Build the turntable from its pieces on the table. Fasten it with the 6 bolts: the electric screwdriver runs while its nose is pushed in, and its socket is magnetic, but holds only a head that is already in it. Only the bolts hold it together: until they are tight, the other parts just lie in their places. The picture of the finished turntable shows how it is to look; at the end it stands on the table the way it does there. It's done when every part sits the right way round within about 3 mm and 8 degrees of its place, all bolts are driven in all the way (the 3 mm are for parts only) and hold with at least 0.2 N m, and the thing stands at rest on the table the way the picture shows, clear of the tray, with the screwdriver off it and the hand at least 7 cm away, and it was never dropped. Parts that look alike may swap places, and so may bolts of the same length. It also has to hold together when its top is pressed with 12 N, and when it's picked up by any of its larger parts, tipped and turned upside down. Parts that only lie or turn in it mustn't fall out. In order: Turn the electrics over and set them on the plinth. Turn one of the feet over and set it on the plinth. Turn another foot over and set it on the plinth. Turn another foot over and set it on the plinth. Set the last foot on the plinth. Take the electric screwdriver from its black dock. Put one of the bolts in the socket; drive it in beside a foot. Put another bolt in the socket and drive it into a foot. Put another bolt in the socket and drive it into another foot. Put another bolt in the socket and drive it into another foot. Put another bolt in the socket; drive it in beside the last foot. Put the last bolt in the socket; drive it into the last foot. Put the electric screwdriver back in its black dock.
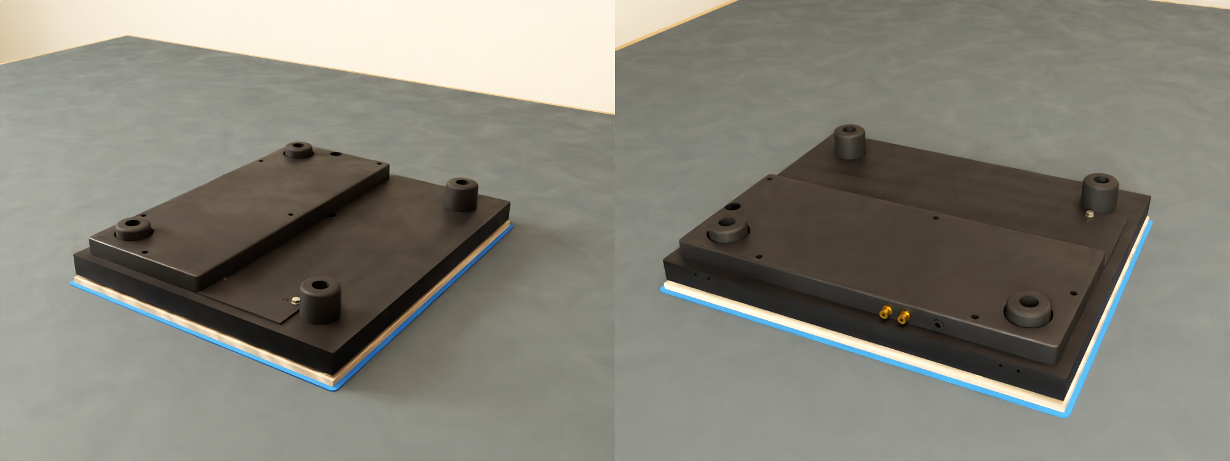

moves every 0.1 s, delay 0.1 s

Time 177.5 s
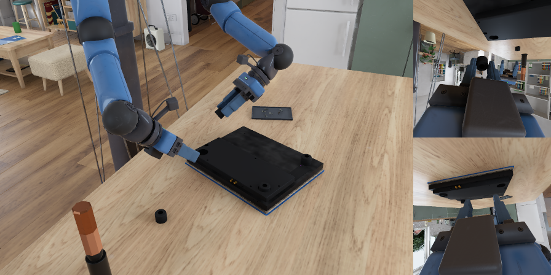C532 R485631441553574541435505576050e426561488 L510624487429565474527491404028e506554559

R478527456477490524500 L525524522508511467500
R477523458478491522500 L524519521508511468500
R477518461480492520500 L522515520507511469500
R479513467483493517500 L519511517505511472500
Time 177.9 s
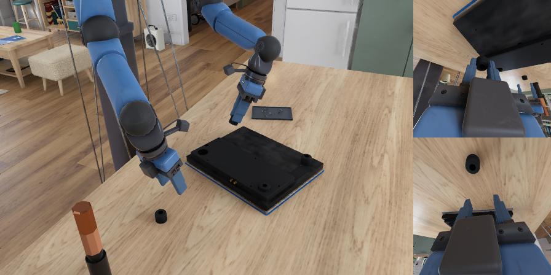C532 R475642422519597518423503564050e431559480 L521634496465593493506494400028e499557564

R483508475487495512500 L515507513504509477500
R488504484491497508500 L511504509502507483500
R494503492494498505500 L508502505501505488500
R498502497 L504501502501503493500
